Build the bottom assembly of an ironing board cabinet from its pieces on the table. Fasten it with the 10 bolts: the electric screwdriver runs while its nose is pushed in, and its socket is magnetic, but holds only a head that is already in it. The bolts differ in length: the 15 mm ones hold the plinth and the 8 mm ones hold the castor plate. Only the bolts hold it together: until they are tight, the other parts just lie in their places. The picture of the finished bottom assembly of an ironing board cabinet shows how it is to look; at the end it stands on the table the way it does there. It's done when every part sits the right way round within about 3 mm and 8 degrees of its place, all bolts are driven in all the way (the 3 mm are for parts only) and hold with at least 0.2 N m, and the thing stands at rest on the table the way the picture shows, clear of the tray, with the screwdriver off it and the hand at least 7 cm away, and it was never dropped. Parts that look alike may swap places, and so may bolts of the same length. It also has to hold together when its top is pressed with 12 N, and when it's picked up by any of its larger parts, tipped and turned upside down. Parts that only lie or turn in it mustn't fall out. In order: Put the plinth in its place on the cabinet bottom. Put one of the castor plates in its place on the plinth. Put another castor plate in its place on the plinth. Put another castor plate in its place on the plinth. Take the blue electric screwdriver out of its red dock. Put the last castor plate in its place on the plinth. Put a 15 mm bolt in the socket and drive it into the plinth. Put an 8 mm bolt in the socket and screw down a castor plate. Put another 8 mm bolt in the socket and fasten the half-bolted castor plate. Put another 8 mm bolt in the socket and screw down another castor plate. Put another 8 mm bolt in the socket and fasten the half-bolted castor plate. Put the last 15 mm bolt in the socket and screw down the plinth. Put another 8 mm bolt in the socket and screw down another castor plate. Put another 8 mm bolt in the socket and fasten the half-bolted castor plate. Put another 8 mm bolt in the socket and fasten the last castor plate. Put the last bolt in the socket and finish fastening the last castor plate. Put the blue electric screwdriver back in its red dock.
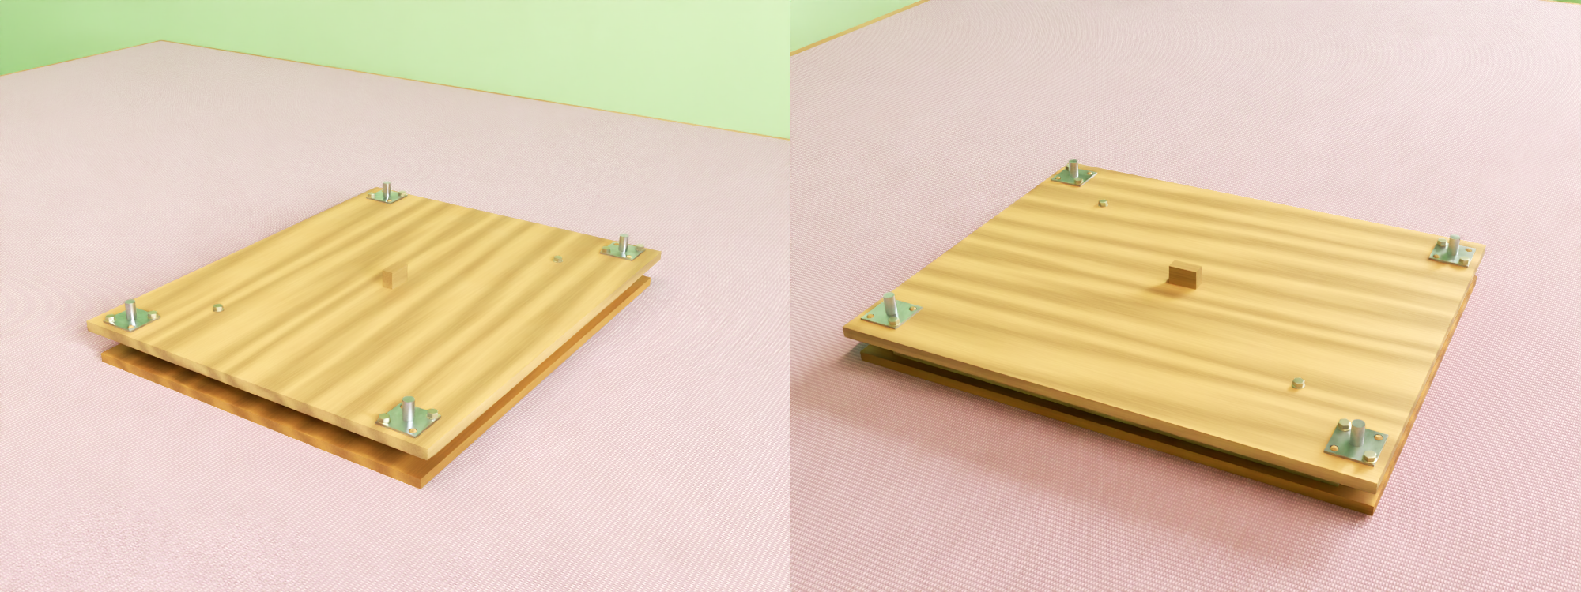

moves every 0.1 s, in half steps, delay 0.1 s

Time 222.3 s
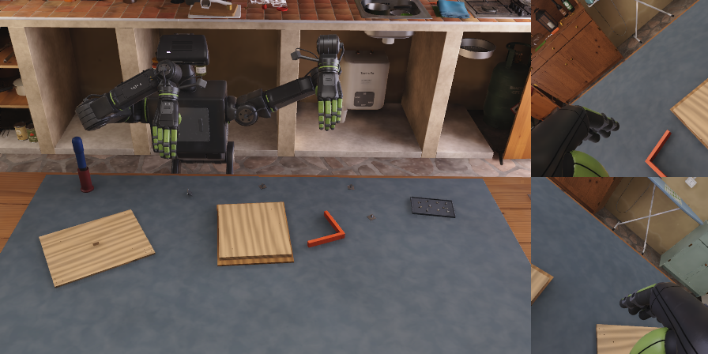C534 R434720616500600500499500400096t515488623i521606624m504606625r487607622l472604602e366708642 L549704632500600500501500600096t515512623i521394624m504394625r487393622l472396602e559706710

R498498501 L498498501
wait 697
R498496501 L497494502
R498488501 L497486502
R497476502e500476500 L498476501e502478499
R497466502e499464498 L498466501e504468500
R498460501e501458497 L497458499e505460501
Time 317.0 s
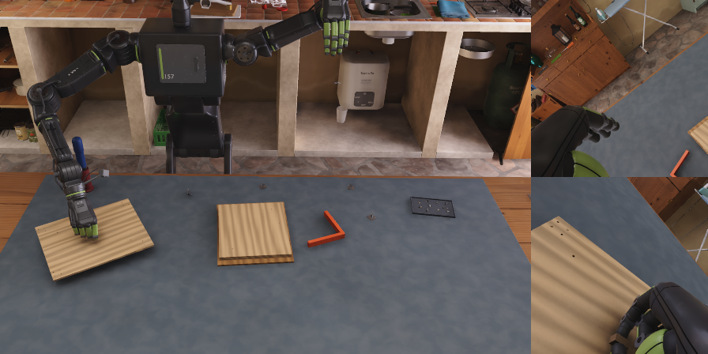C534 R368787584501600498547498412000t517537606i519555609m507544563r490541557l478542551e321705664 L549643632500600500501500600096t515512623i521394624m504394625r487393622l472396602e559646710

hold
hold
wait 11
Ri504482486
hold
hold
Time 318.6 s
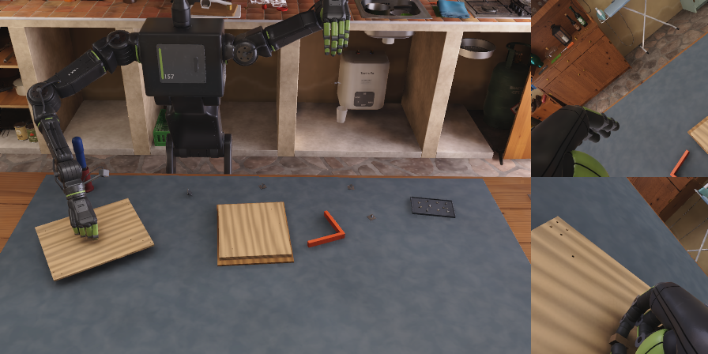C534 R368787584501600498547498412000t517537606i519555609m507545563r490543556l478542551e321705664 L549643632500600500501500600096t515512623i521394624m504394625r487393622l472396602e559646710

hold
hold
hold
hold
Rt503518489
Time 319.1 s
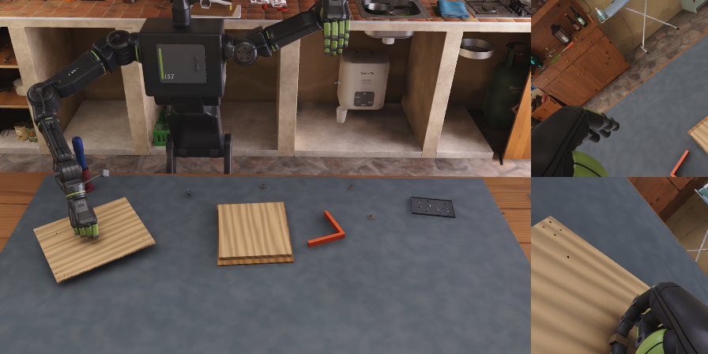C534 R368787584501600498547498412000t517537606i519555609m507545563r490543556l478542551e321705664 L549643632500600500501500600096t515512623i521394624m504394625r487393622l472396602e559646710

hold
hold
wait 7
Rt504518489
hold
hold
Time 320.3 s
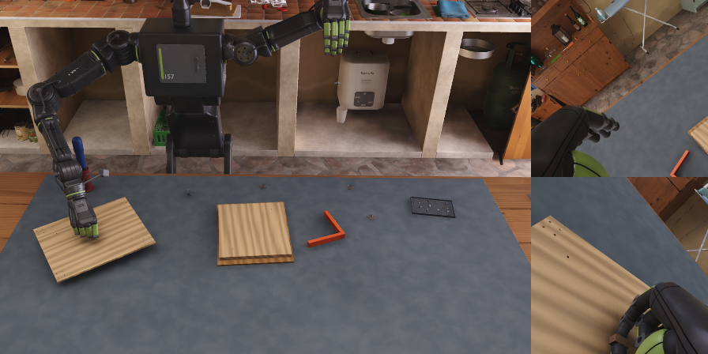C534 R368787584501600498547498412000t517537607i519555609m507545563r490543556l478542551e321705664 L549643632500600500501500600096t515512623i521394624m504394625r487393622l472396602e559646710

hold
hold
hold
hold
hold
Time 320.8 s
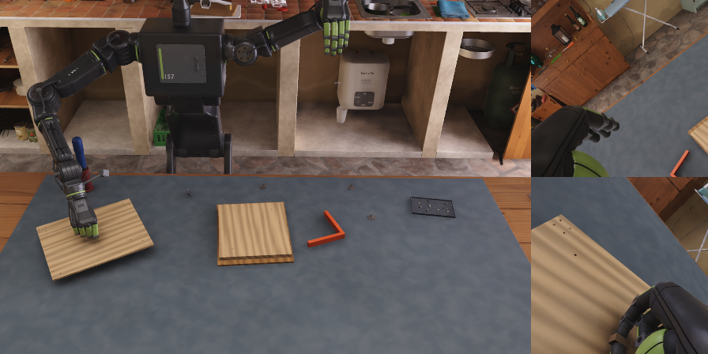C534 R368787584501600498547498412000t518537607i519555609m507545563r490543556l478542551e321705664 L549643632500600500501500600096t515512623i521394624m504394625r487393622l472396602e559646710

hold
hold
hold
Ri504482485
hold
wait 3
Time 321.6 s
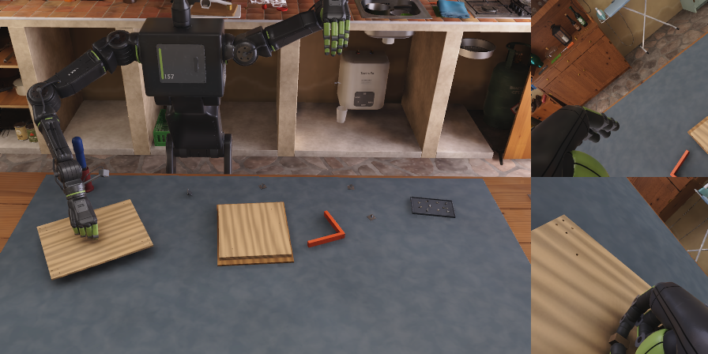C534 R368787584501600498547498412000t518536607i519555608m507545563r490543556l478542551e321705664 L549643632500600500501500600096t515512623i521394624m504394625r487393622l472396602e559646710

hold
hold
hold
hold
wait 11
Rt502518489 B501504500
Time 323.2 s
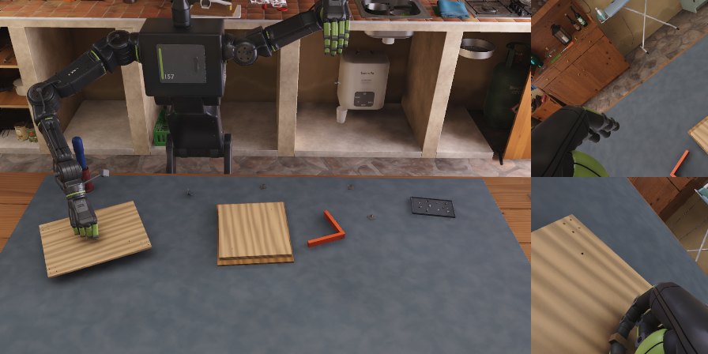C534 R368787584501600498547498412000t518536607i519555608m507545563r490543556l478542551e321705664 L549643632500600500501500600096t515512623i521394624m504394625r487393622l472396602e559646710

B503513500
B505525500
B507535500
B510544500
B511551500
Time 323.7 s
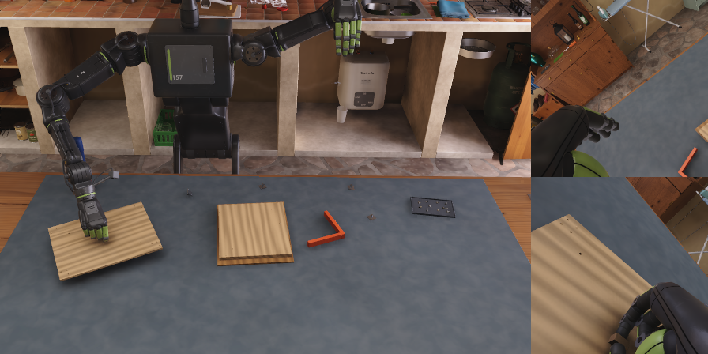C534 R379787581501600498547498412000t518536607i519555608m507545563r490543556l478542551e331705662 L560643629500600500501500600096t515512623i521394624m504394625r487393622l472396602e569646708

B512555500
B512556500
B512556500
B511554500
B510549500
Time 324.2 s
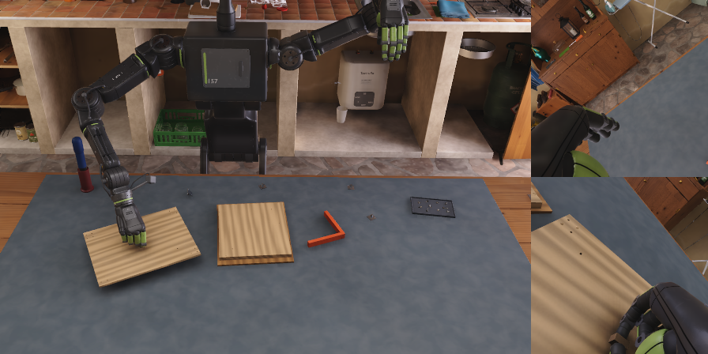C534 R412787574501600499547498412000t518536607i519555608m507545563r490543556l478542551e365705654 L594643622500600500501500600096t515512623i521394624m504394625r487393622l472396602e604646700

B509542500
B507533500
B505523500
B503511500
hold
